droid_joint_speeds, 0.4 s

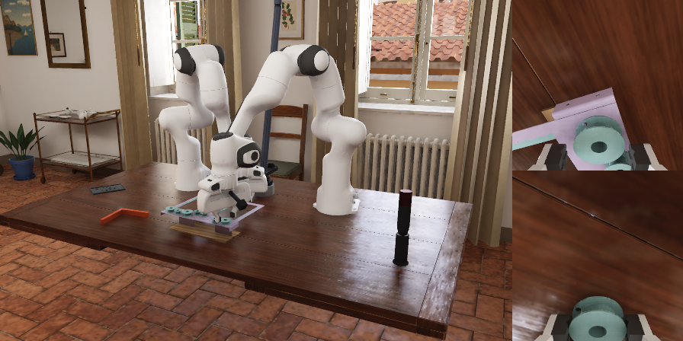R joints 51 20 13 156 -44 6 -98, 158 -11 22, -1 0 -100, 42 -91 0, 40. L joints 30 20 -3 133 2 28 93, 529 124 95, 0 0 -100, 92 -39 0, 48. Camera 1797 916 669, -85 -45 -27, -46 89 -1

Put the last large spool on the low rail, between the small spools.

[-0.48, -0.23, 0.45, 0.03, 0.60, 0.21, -0.11, 0.55, -0.14, -0.30, -0.01, 0.21, -0.04, 0.09, -0.41, 0.23]
